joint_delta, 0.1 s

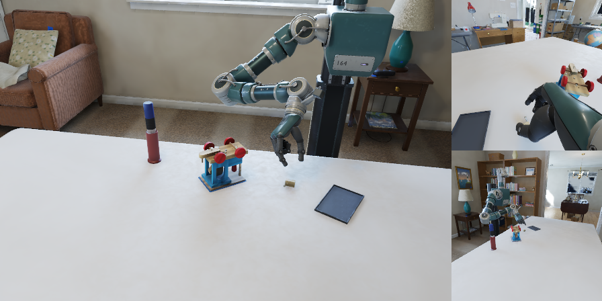R joints 16 51 -37 136 6 -90 117, 473 -177 96, 44 33 -83, 60 -80 0, 26, tips 15 18 124, 15 76 125, 6 43 74, -10 40 66, -21 39 59. Torso joints 646. Base. Camera 1397 -248 662, -85 -12 -51, -15 99 1

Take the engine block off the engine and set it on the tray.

R495413471484373386576501t500500500i500500500m500500500r500500500l500500501 B500500500
